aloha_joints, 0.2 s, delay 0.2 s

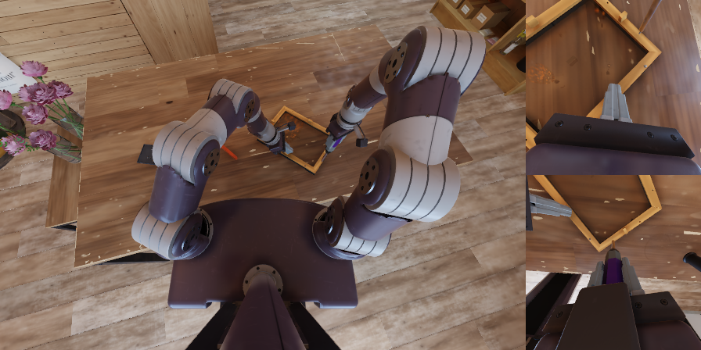R joints 13 13 42 97 1 28 -44, 397 -262 185, 0 1 -100, 50 -86 -1, 31. L joints -25 54 37 69 84 32 37, 437 -115 48, 0 -58 -81, -100 0 0, 0. Torso joints 753. Base. Head 0 68. Camera 0 -2 843, 37 0 -93, 0 -100 0
[-0.431, 0.944, 0.646, 1.197, 1.464, 0.561, 0.637, 0.00, 0.220, 0.229, 0.732, 1.697, 0.024, 0.481, -0.769, 0.33, 0.753, 0.000, 0.000, 0.000, -0.001, 1.185]

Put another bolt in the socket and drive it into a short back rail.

[-0.432, 0.946, 0.646, 1.195, 1.464, 0.559, 0.637, 0.00, 0.219, 0.244, 0.740, 1.690, 0.025, 0.465, -0.769, 0.00, 0.753, 0.000, 0.000, 0.000, 0.000, 1.186]
